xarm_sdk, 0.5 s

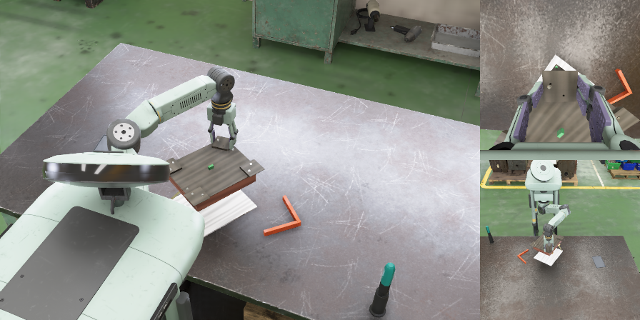R 800 55 206, -2 0 -100, 8 -100 0, 58. Base. Camera -470 -560 1448, 67 29 -69, 39 -92 -1
arm.set_servo_cartesian([800.0, 55.2, 206.1, 180.0, 1.1, 4.7])
arm.set_gripper_position(413)
base.move(0.0, 0.0, 0.0)

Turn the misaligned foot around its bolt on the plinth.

arm.set_servo_cartesian([802.0, 54.7, 207.4, 179.9, 1.2, 12.7])
arm.set_gripper_position(321)
